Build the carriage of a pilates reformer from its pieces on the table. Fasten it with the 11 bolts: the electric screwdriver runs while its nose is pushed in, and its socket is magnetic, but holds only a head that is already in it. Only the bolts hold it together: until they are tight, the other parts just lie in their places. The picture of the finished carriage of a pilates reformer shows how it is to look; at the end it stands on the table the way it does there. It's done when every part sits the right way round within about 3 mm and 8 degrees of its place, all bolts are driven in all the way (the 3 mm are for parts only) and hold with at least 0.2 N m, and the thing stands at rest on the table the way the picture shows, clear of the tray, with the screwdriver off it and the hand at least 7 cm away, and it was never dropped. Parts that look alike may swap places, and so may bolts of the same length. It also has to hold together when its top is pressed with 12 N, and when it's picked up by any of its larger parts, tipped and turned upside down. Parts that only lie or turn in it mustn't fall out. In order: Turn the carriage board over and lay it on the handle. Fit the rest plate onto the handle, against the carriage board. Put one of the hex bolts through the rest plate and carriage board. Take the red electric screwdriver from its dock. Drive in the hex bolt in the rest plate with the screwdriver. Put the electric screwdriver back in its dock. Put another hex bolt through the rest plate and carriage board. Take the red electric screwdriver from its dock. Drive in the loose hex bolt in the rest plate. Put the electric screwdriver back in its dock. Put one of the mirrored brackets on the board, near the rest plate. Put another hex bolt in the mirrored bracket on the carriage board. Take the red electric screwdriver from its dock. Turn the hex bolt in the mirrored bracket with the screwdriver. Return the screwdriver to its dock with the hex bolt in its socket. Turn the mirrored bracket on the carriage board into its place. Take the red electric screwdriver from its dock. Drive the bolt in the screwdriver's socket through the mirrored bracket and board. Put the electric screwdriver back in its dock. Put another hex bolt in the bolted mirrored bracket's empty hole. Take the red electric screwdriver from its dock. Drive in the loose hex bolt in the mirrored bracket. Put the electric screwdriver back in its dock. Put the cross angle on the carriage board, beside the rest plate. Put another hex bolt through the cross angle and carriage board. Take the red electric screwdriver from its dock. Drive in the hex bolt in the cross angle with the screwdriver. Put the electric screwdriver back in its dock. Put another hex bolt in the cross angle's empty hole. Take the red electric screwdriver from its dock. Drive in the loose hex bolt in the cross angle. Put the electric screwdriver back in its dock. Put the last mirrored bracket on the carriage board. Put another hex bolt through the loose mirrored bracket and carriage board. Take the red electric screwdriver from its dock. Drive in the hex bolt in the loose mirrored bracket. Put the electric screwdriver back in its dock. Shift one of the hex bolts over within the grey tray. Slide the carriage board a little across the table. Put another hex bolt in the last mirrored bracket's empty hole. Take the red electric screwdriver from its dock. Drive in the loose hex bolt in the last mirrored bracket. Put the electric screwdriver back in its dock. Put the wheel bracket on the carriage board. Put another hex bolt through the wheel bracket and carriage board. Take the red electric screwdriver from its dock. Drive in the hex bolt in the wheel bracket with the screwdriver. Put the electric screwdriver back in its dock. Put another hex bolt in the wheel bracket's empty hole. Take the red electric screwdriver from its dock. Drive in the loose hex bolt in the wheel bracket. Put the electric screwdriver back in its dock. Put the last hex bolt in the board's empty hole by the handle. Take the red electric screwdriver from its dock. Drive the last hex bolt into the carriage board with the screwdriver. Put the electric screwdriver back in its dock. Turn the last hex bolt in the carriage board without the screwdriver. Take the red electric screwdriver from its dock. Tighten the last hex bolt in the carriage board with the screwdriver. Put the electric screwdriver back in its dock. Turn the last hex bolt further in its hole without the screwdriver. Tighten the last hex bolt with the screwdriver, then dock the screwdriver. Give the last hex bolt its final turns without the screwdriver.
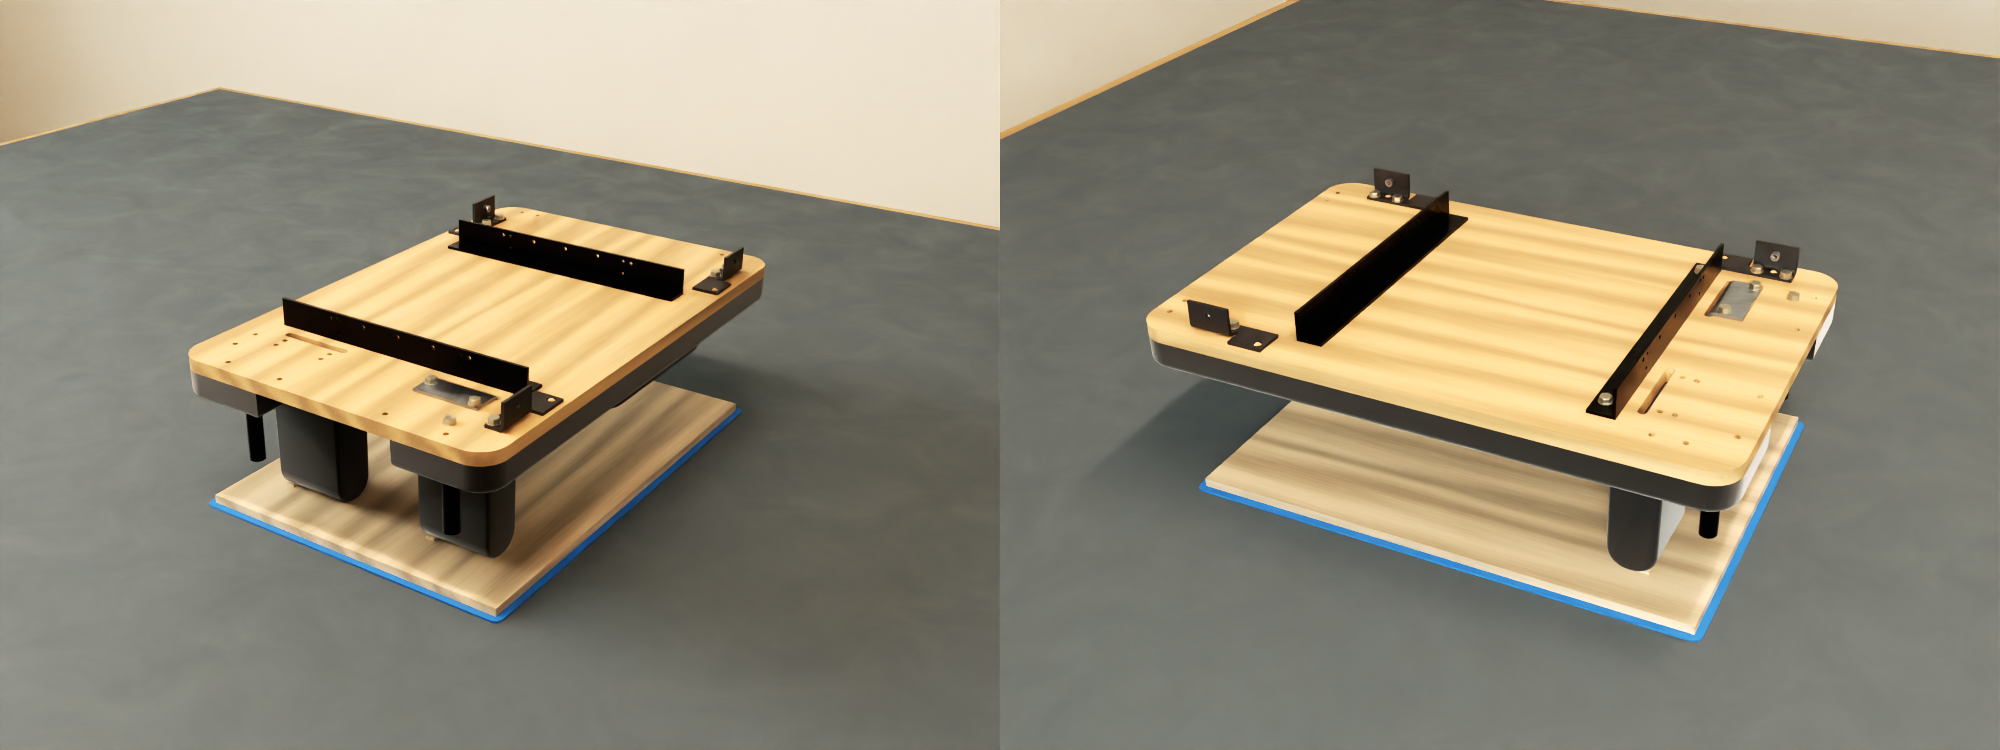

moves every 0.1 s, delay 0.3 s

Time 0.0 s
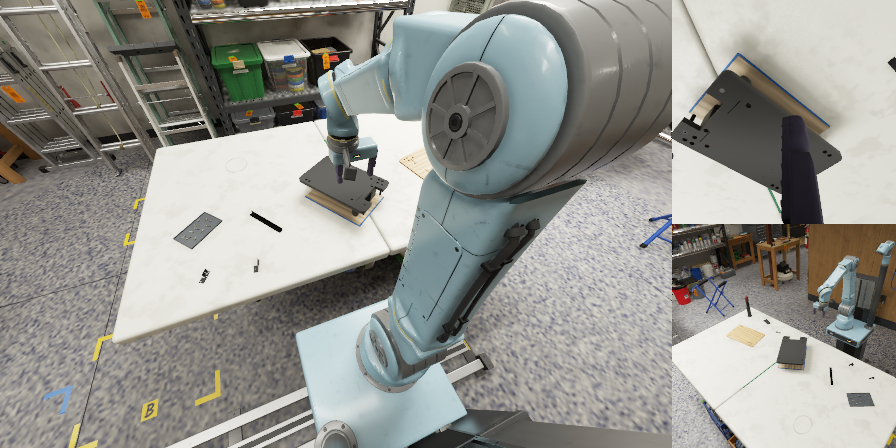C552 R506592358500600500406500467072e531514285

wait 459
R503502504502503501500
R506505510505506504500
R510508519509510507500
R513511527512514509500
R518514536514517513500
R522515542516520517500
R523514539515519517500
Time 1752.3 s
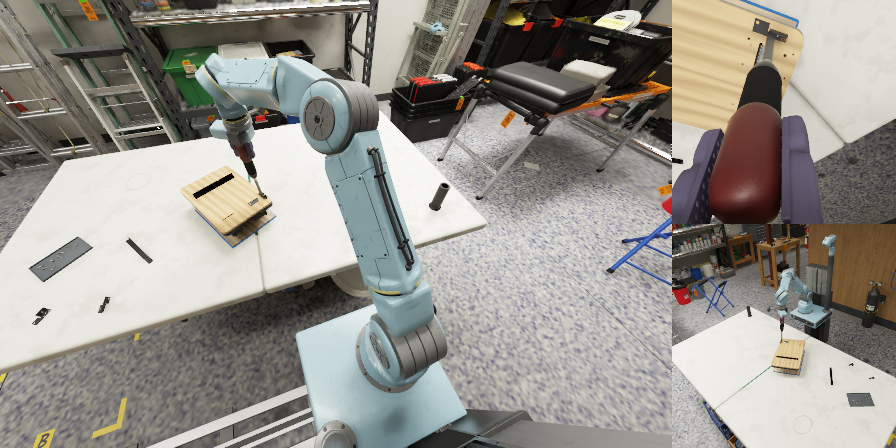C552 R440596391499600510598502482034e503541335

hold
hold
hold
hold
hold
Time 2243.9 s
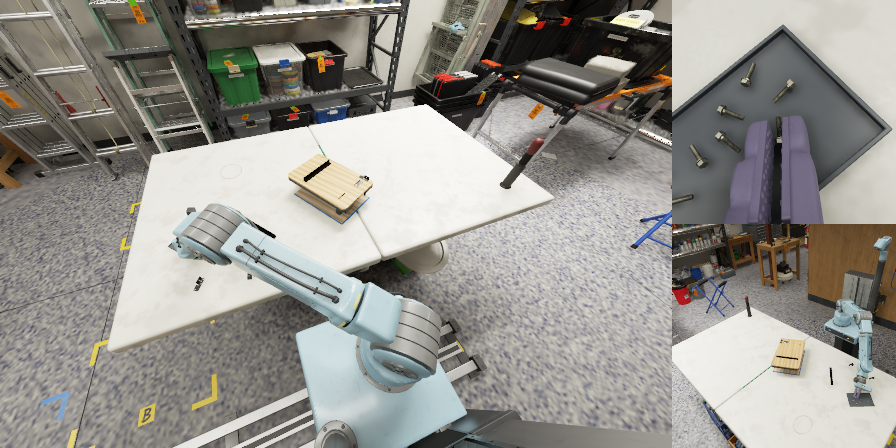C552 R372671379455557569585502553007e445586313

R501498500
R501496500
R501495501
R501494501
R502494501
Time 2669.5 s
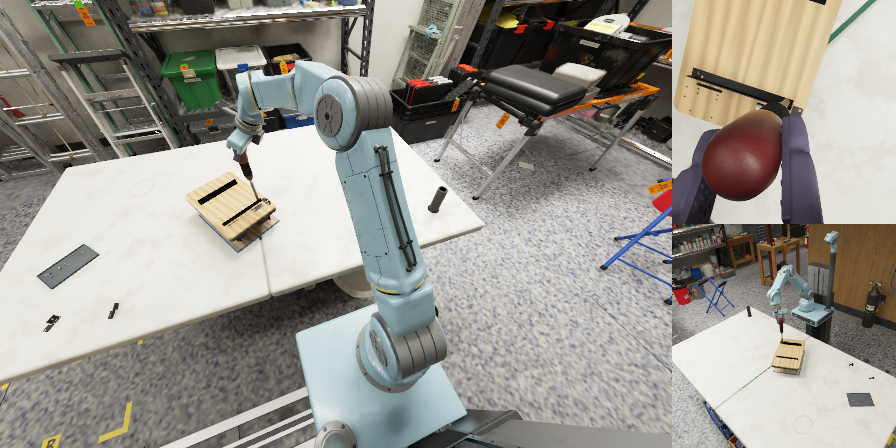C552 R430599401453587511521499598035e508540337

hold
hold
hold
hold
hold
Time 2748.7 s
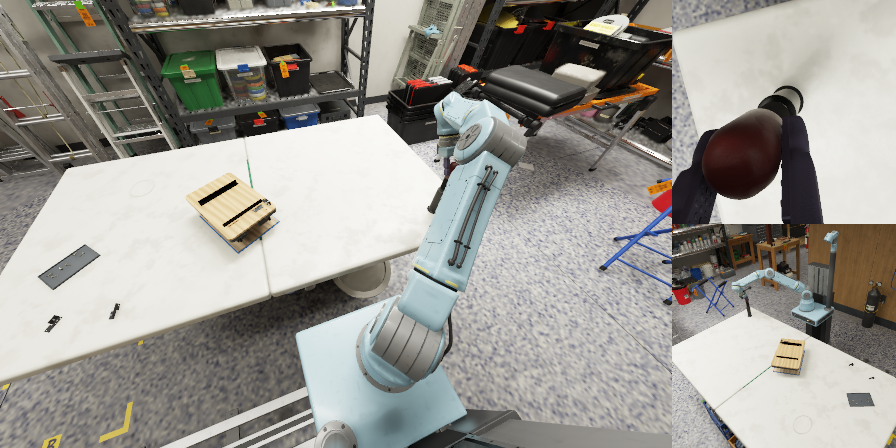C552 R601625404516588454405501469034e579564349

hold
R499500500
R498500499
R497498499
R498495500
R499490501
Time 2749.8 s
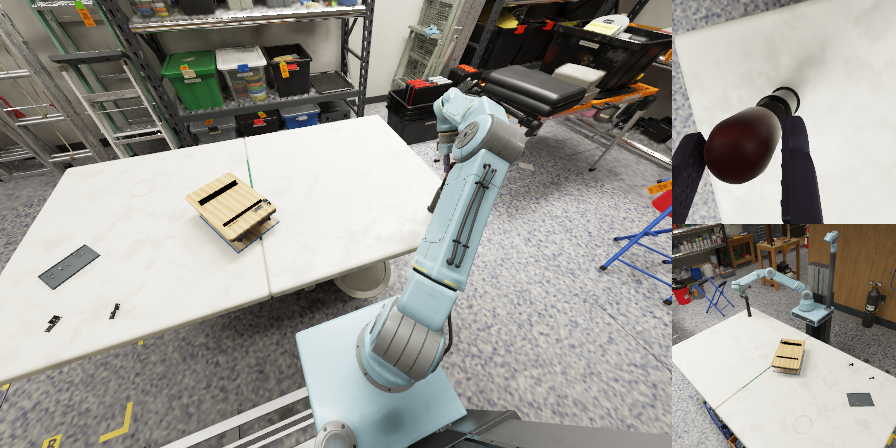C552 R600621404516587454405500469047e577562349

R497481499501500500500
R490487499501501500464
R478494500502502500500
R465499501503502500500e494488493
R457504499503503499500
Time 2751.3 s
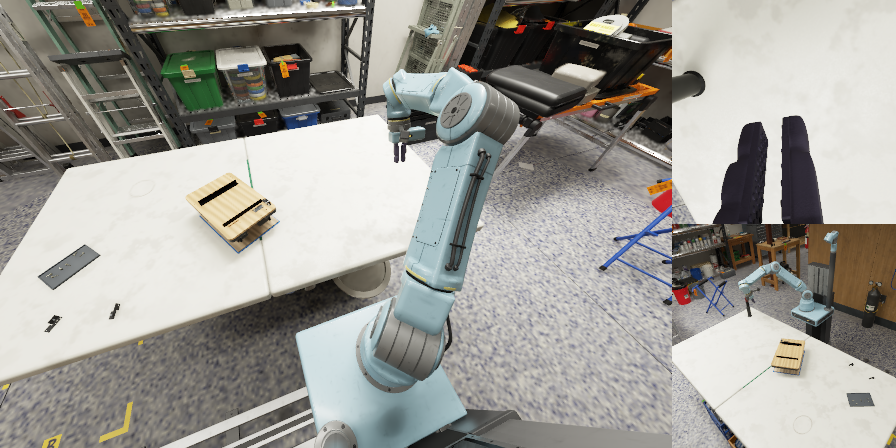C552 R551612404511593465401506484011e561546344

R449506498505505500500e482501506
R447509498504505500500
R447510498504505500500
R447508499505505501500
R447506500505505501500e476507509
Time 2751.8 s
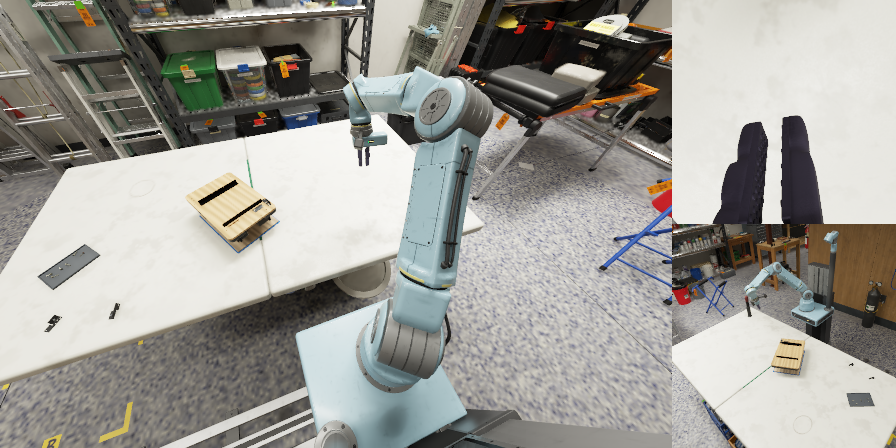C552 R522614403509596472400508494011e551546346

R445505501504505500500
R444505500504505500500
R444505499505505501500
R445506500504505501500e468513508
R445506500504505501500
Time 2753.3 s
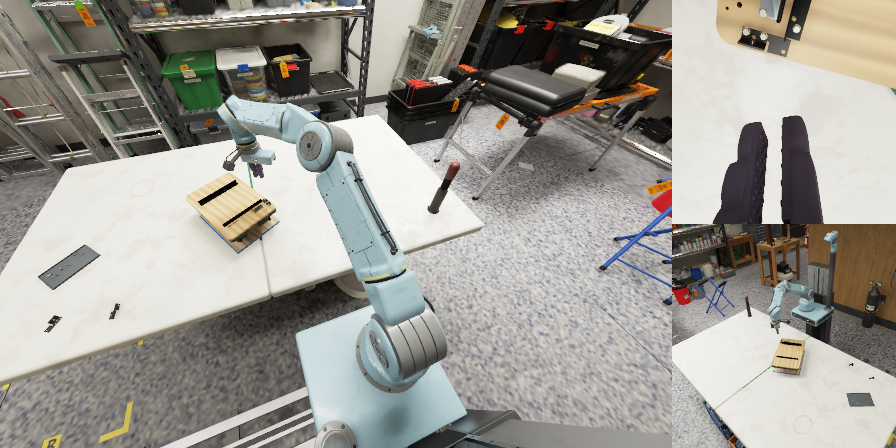C552 R432625402502600493403503525011e494568354

R478504499502502501500
R490501501
hold
hold
hold
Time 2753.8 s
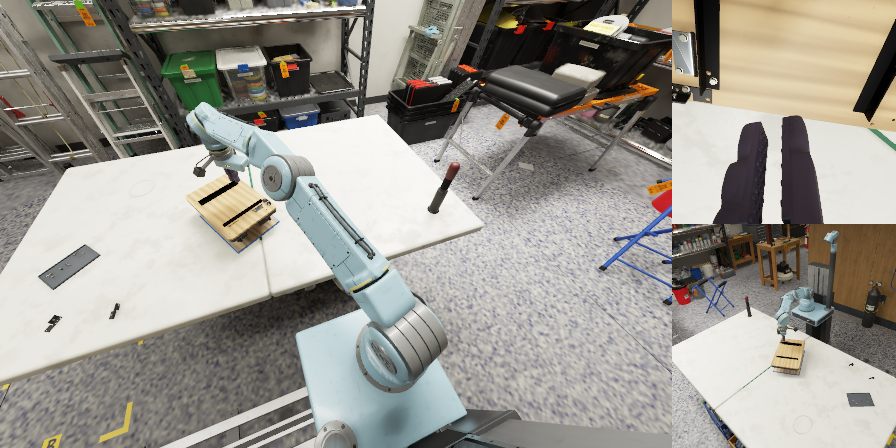C552 R413628401500600499405500532011e474583348

hold
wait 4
B500502500
B500508500
B500515500
B500523500
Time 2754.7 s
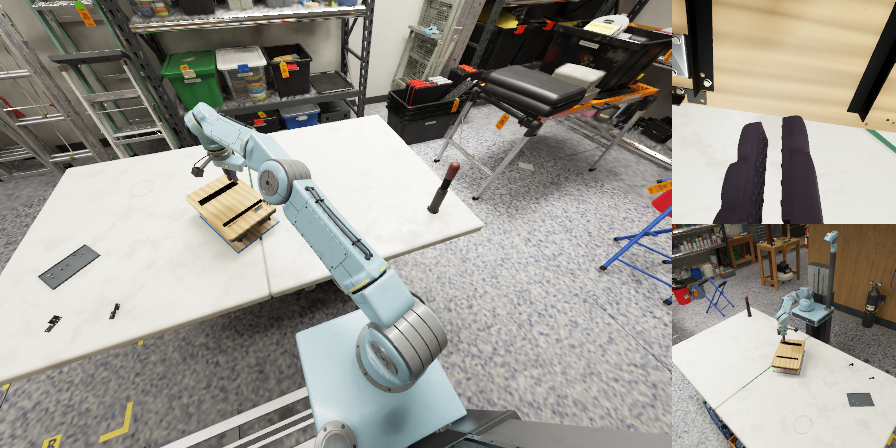C552 R412628401500600499405500531011e473584348

B500529500
B500536499
B501541499
B501547500
B500552500
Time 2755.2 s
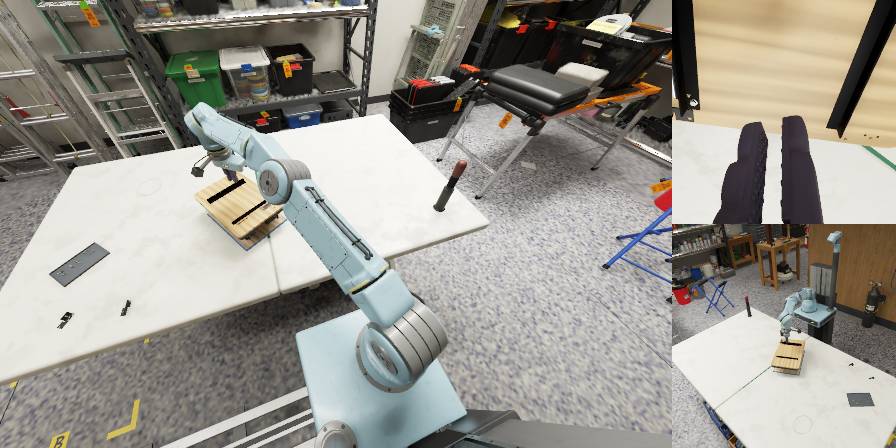C552 R412628401499600499405500531011e473584348

R500500499 B500556499
B500561499
B501563500
B501566500
B500568499
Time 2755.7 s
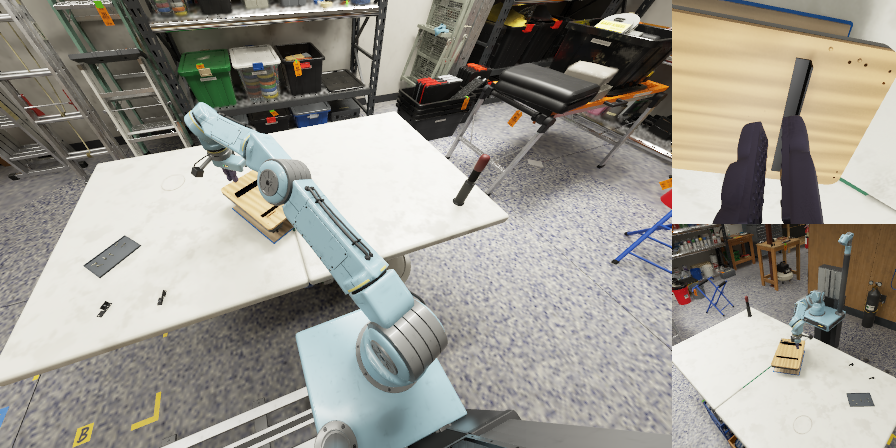C552 R412628401499600499405500531011e473584348

B500568499
B501569500
B501569500
B500568499
B500565499
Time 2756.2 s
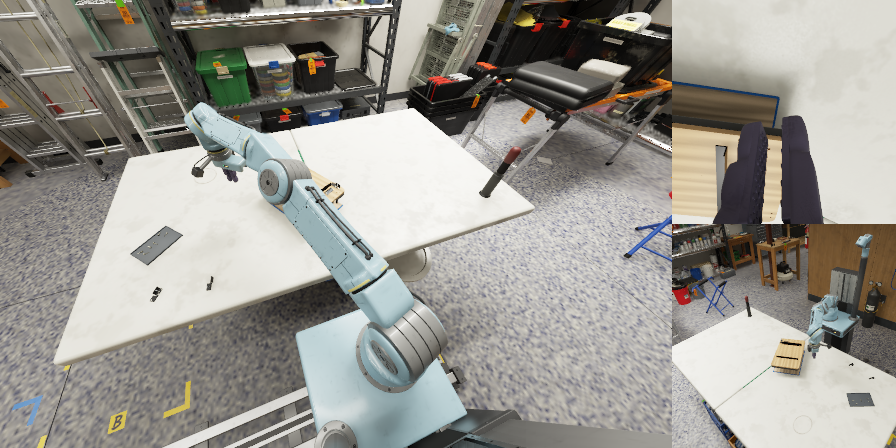C552 R412628401499600499405500531011e473584348

B500562499
B500558500
B500556500
B500551500
B501545499
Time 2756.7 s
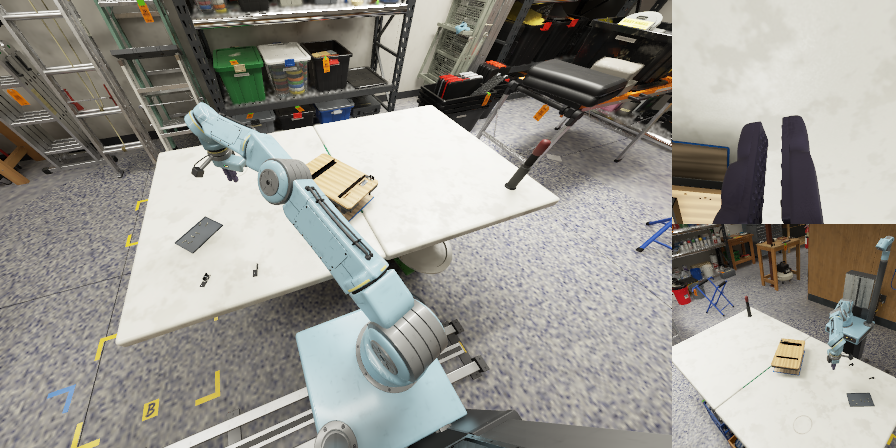C552 R412628401500600499405500531011e473584348

B501539499
B499533500
B499527500
B501520500
B501513500
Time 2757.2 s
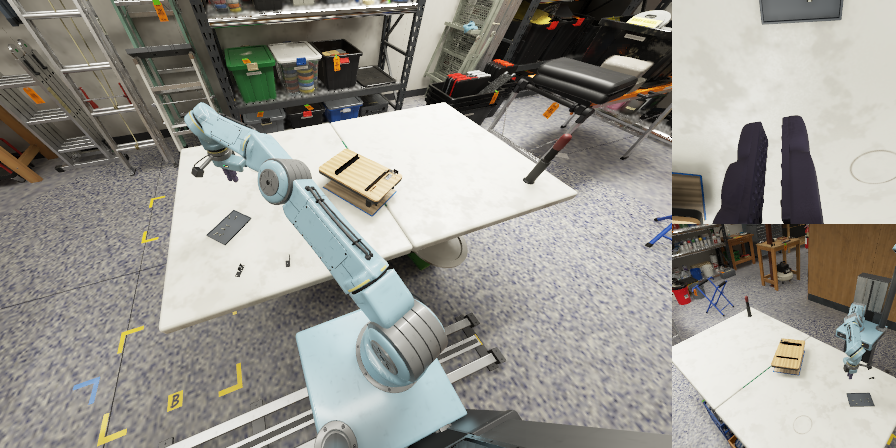C552 R412628401500600499405500532011e474584348

hold
hold
hold
hold
hold
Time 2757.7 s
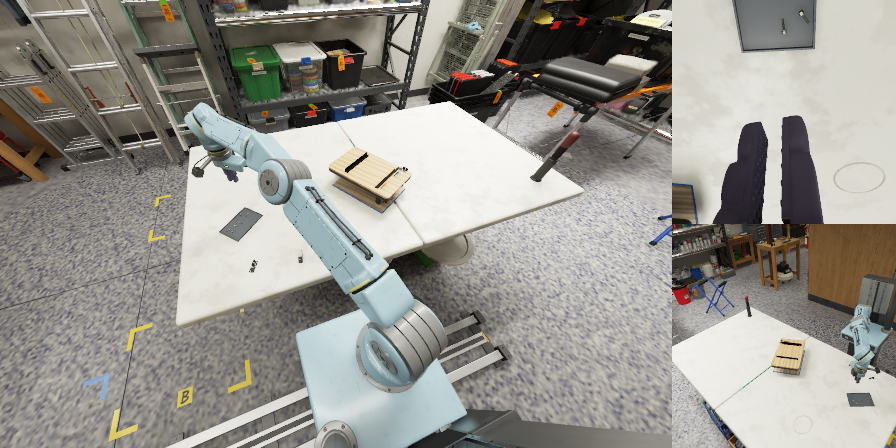C552 R412628401500600499405500532011e473584348

hold
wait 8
R500501500
R499507500
R498514499
R497526499
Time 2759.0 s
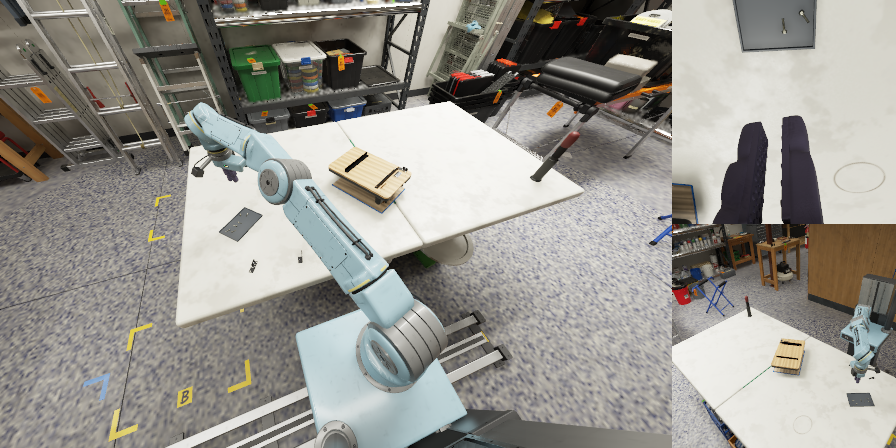C552 R412628401500600499405500531011e473584348

R497535499
R496544499
R496548499
R496549498500499500500
R497546498
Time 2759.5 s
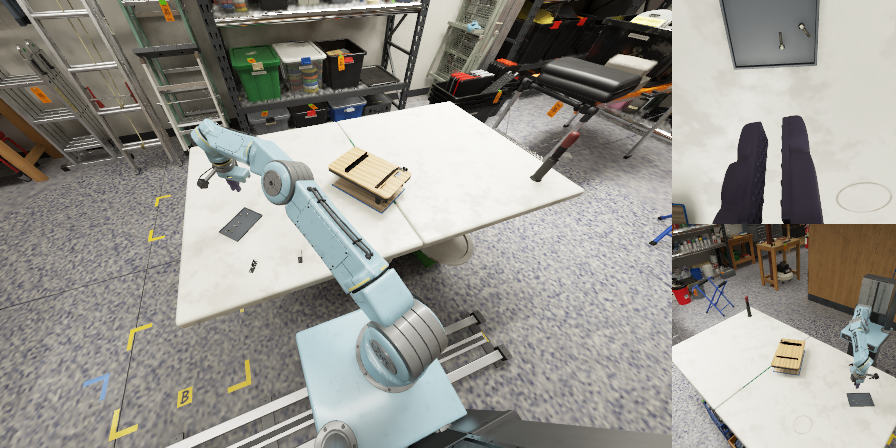C552 R411641401500600499405500532011e474586350

R498537499
R499528500
R499518500
R500512500
R501507500
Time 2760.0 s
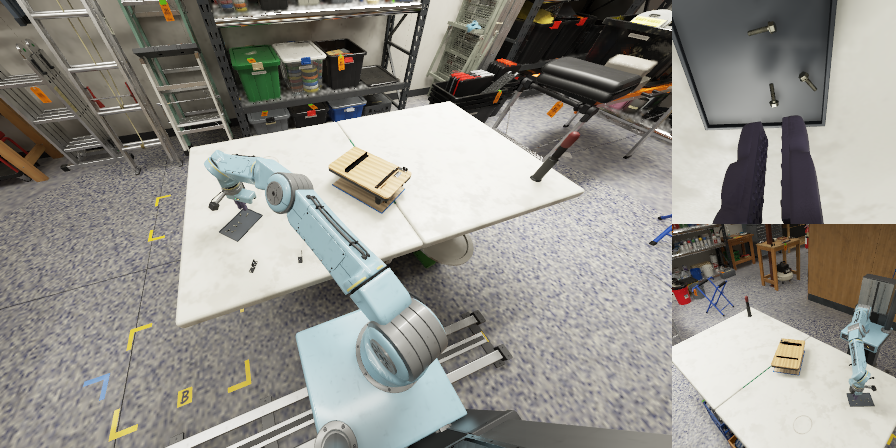C552 R409664400500600499405500531011e473597352

R501504500
R501502500
hold
R500500500
hold
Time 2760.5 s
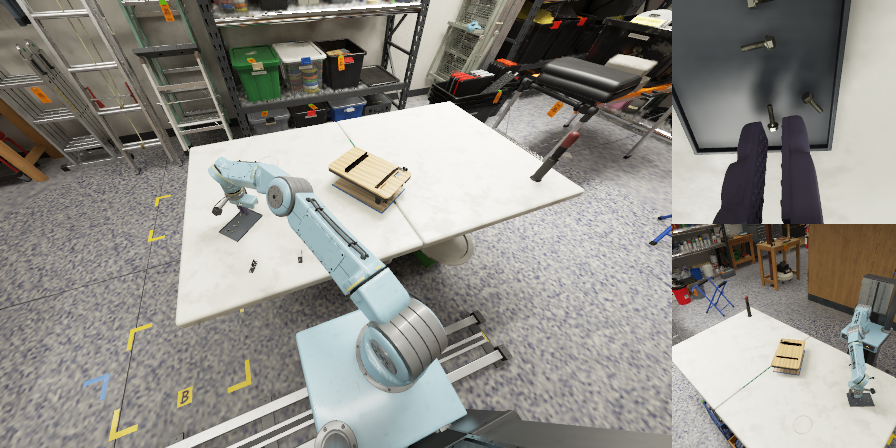C552 R409670400500600499405500531011e473600353

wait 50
R500500500500501500500
R500501500500504500500
R501502500500506500500e503502503
R502502500500506500500
R502503501500504500500
R500503500
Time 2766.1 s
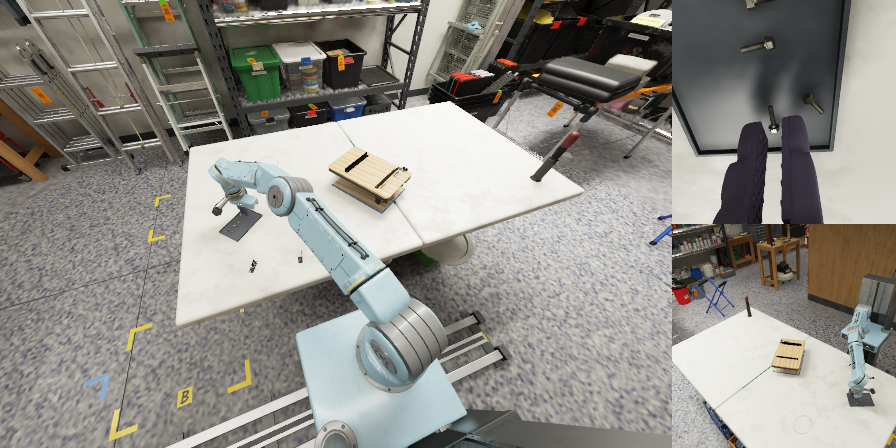C552 R409670400500600499406500533011e473600353

R499504500
R500503500
hold
R500502500
R500502499
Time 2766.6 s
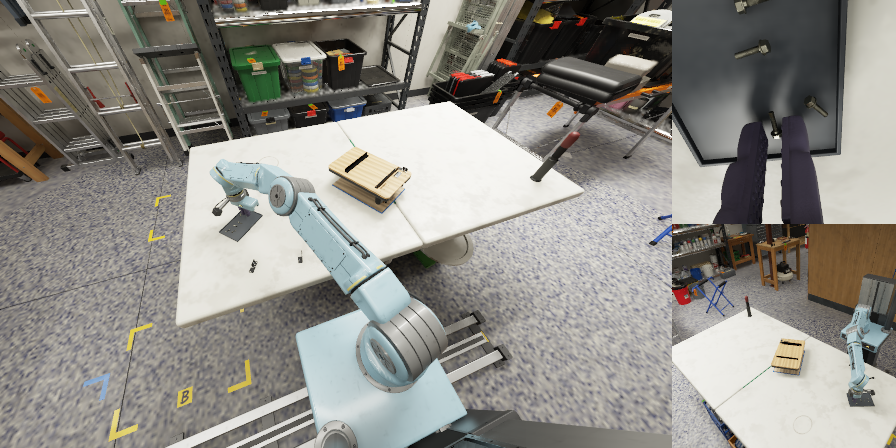C552 R410672400500600499408500539011e474602354

R500502499
R501501500
hold
R500501501
hold
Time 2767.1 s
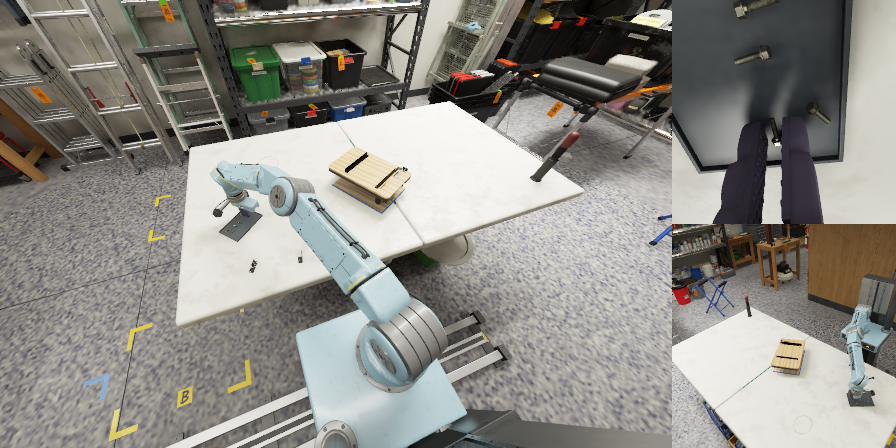C552 R410673400500600499408500539011e474602354

hold
hold
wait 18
R501500499
R502499499500500500503
hold
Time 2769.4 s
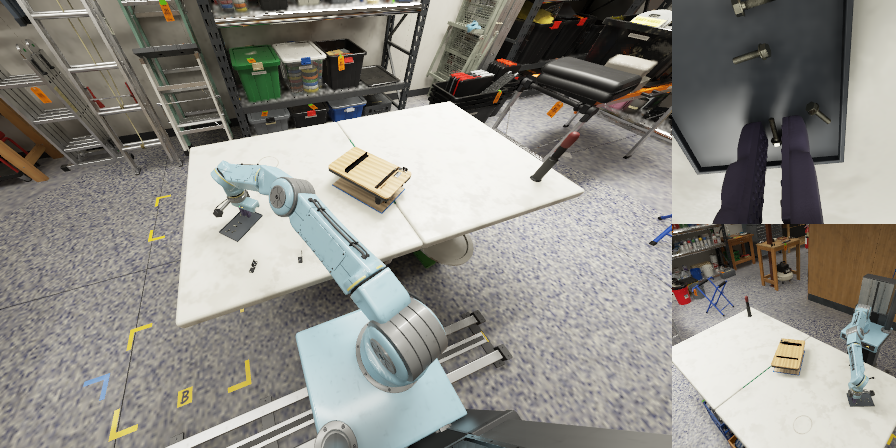C552 R410673400500600499408500539011e474602354

R500500500500500500497
R500500500
hold
hold
R500498500500501500500
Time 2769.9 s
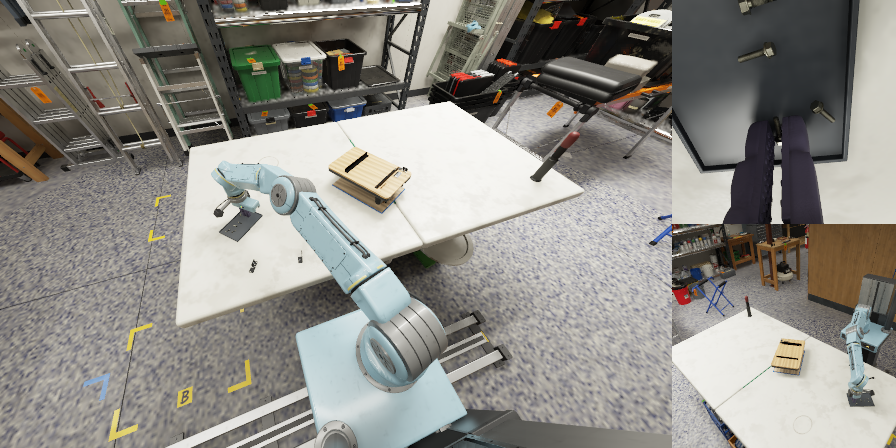C552 R410673400500600499408500539007e474601354

R500494500500502500500
R500491500500506500500
R500494501500513500500
R499499501500518500500
R499501501500520500500
R500500500500519500500
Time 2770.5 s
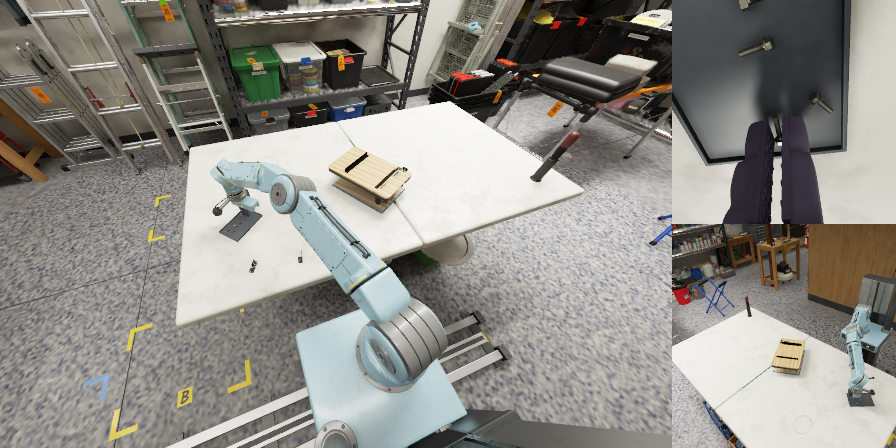C552 R411671400500600499410500543007e475600354

R501500501500515500500
R500501501500510500500
R500504501500505500500
R500505500
R499504500
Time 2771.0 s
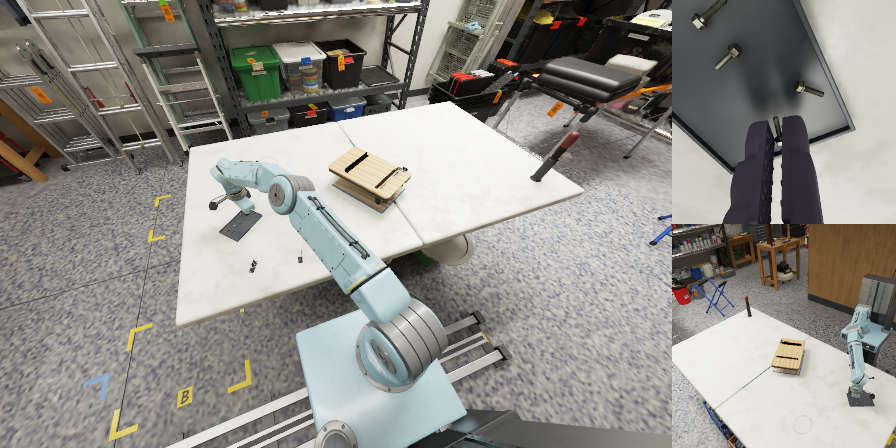C552 R410670401499600499429500570007e474600354

R499503500
hold
hold
hold
hold
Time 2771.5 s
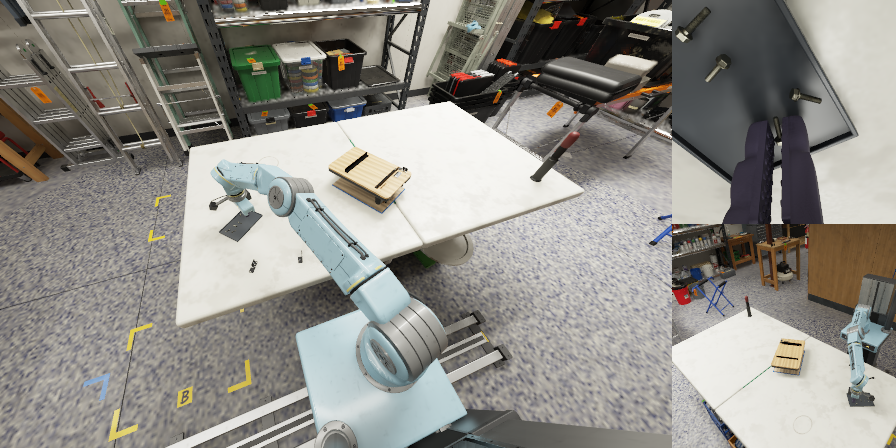C552 R410672401499600499432500573007e473601353

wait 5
R501501499
hold
R501501500
hold
hold
hold
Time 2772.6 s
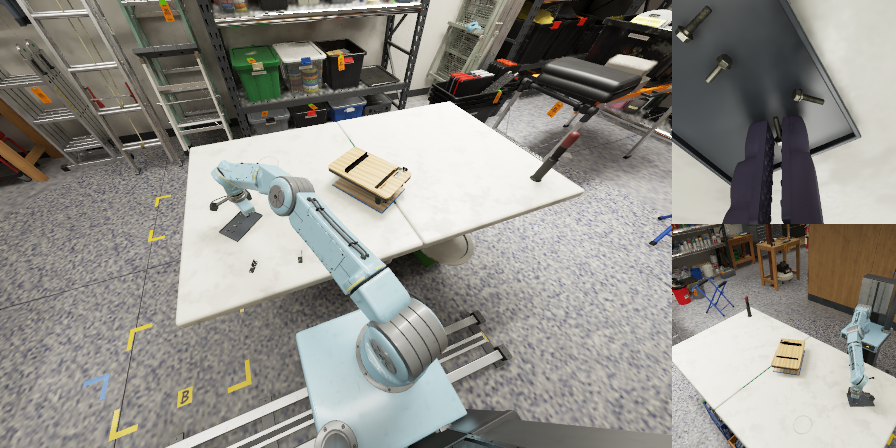C552 R410673401499600499432500573007e474601354

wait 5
R500500500500501500504
hold
hold
hold
R499498501
R499497502
R500496502
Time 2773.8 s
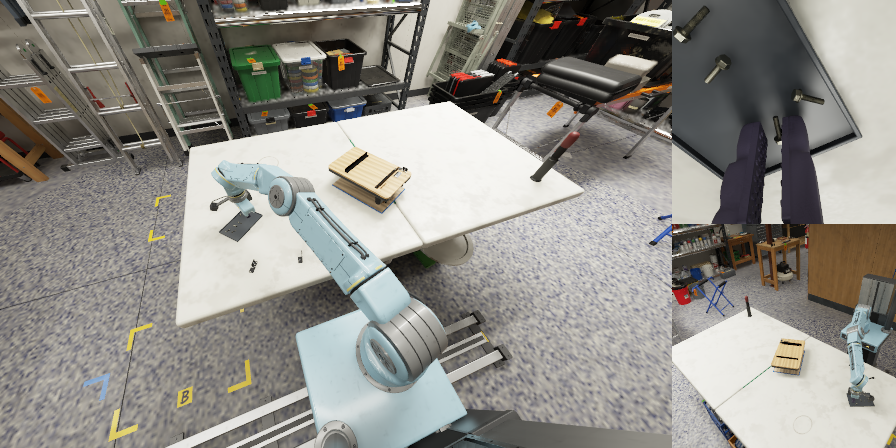C552 R410673401499600499433500574011e474601354

R500495501
R499494501
R498496500
R499499500
R500500500
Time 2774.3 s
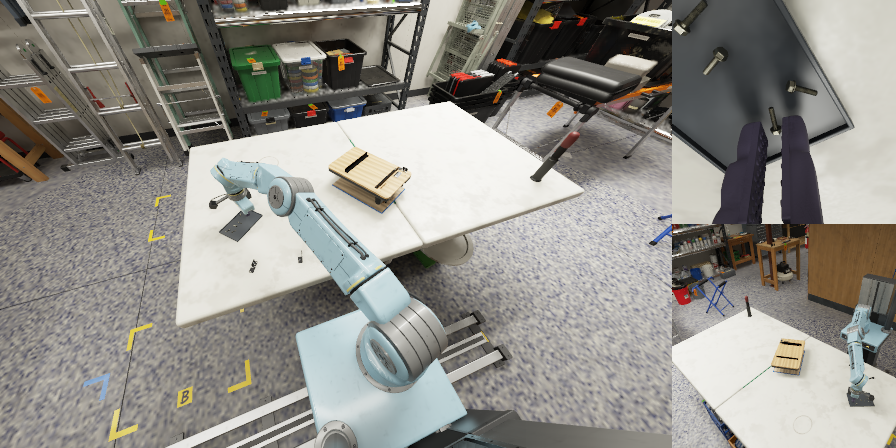C552 R410671401499600499433500574011e473601353

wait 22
R500499500
R501494500499500501500
R504489501497500503500
R509490503493500508500
R514495505488500513500
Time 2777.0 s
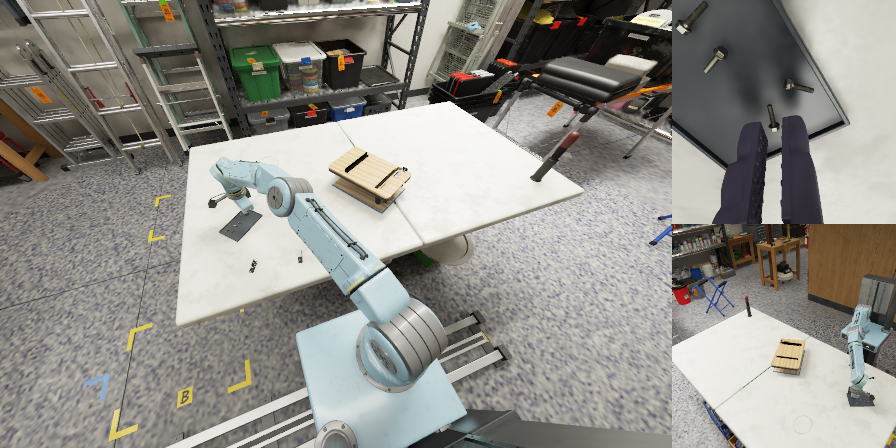C552 R410670401499600499433500574011e473601353

R519496507483500518500e544504528
R521495507480500522500
R523494509478500524500
R524494509478500524500
R523495510480500523500
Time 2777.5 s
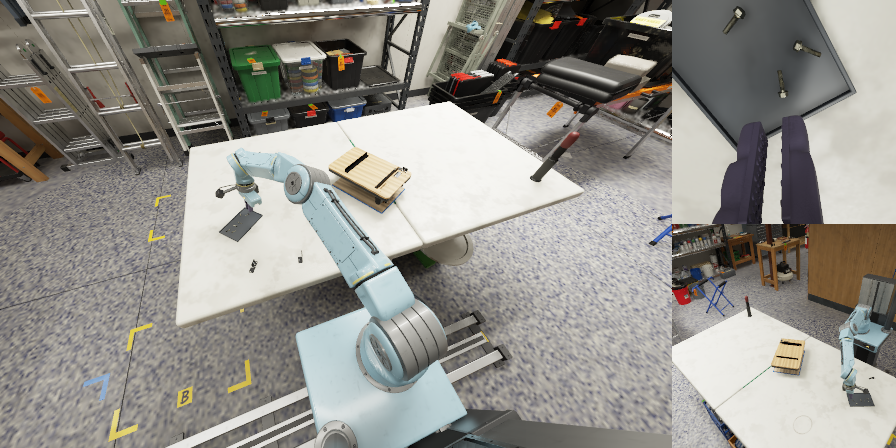C552 R416666403481596482433500574011e486598362

R519495508482500520500
R514496506486500515500
R510497505490500511500
R505499502494500506500
hold
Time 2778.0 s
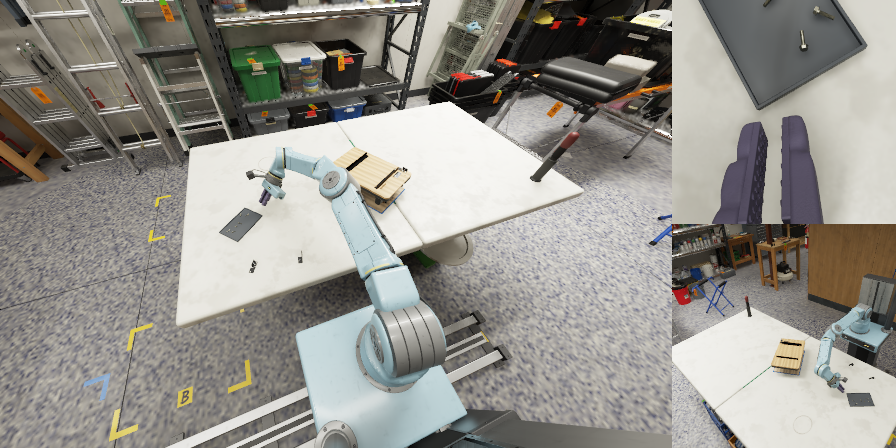C552 R428663408445568451433499574011e506612371

R500500500
hold
hold
hold
hold
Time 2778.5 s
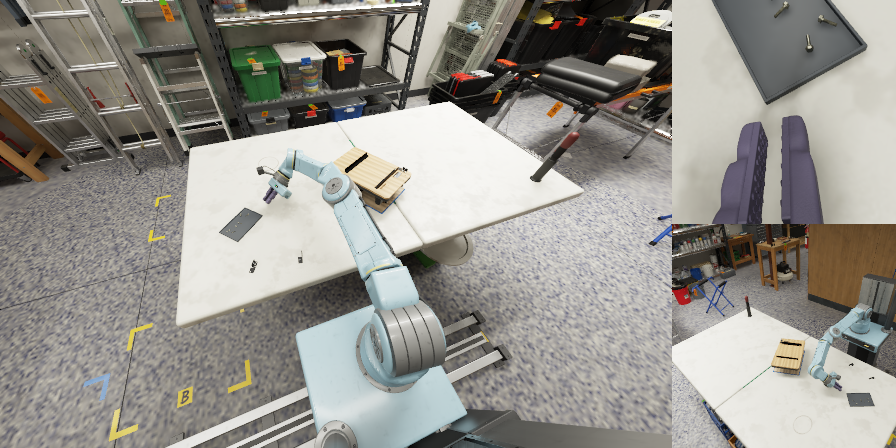C552 R431662410439557445433499574011e507617372

hold
B500504500
B500516500
B500532500
B500543499
B500543499
B500535500
B500520500
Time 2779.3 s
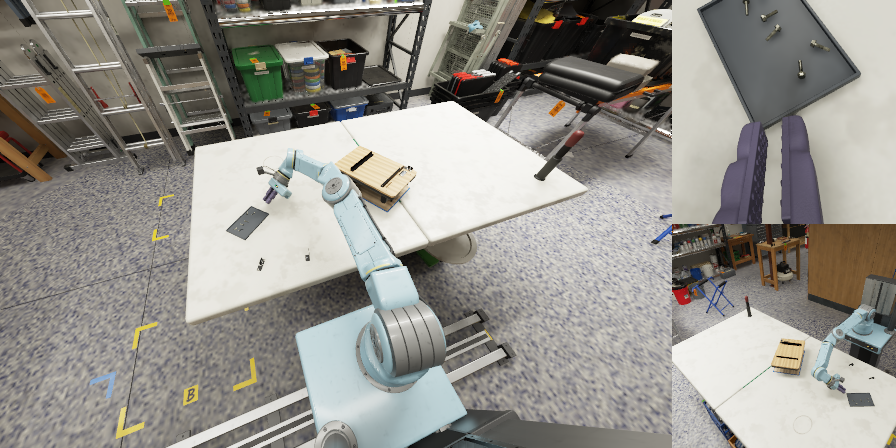C552 R431662410439557445433500574011e509617372

hold
hold
hold
hold
hold
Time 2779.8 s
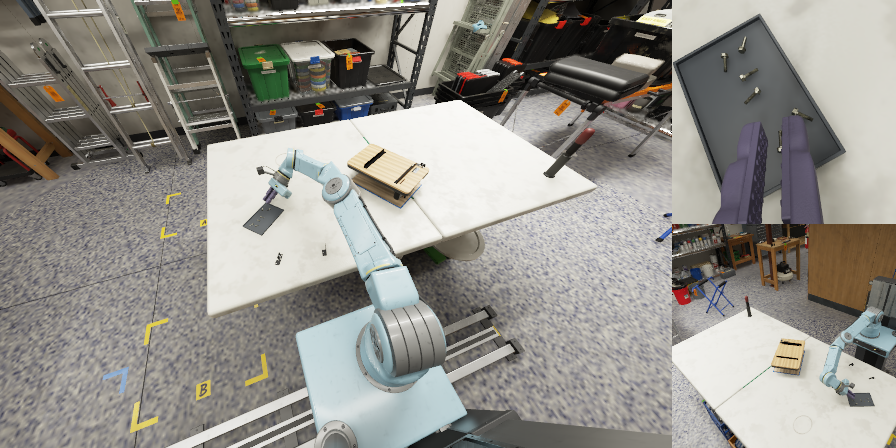C552 R431662410439557445433500574011e506617371

hold
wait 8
R499503500
R499508499
R499511499
R500510499
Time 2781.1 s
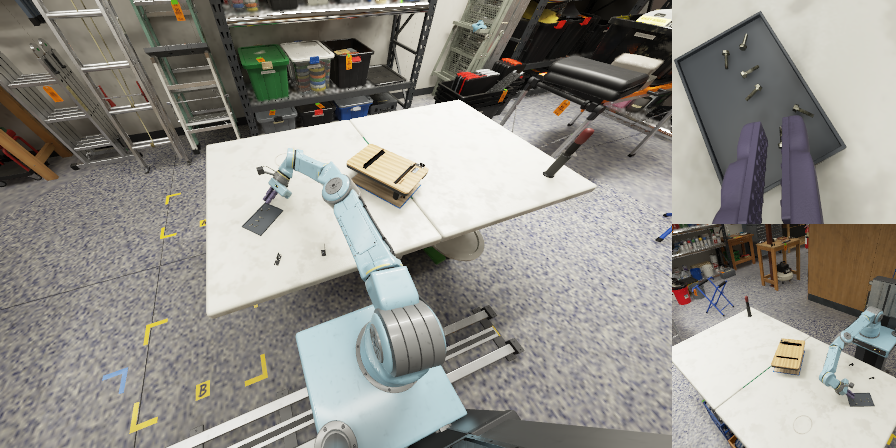C552 R431662410439557445433499574011e507617372

R500508499
R501506500
R500505501
R500503501
R500502500
